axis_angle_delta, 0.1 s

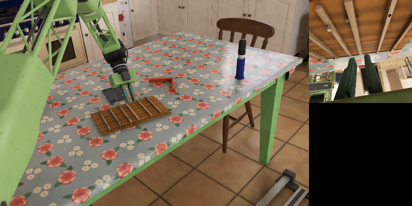R 851 -142 56, -56 -33 -76, 57 -82 -7, 18. Base. Camera -150 -361 633, 86 10 -50, 8 -99 -7

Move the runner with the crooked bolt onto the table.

position: -0.4 -0.1 -0.1; rotation: -0.70 0.30 -0.64 6.2
base: 0.0 0.0 0.0
